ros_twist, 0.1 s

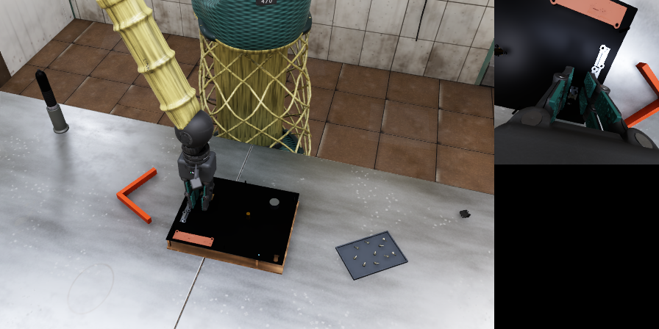R 670 -240 825, 5 -2 -100, -37 -93 0, 22. Base. Camera 1447 -219 1762, -68 9 -73, 13 99 0

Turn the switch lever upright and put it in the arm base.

twist: {linear: {x: -0.004, y: 0.005, z: 0.027}, angular: {x: 0.00, y: 0.00, z: 0.00}}
gripper: {position: 0.022}
cmd_vel: {linear: {x: 0.000, y: 0.000}, angular: {z: 0.00}}
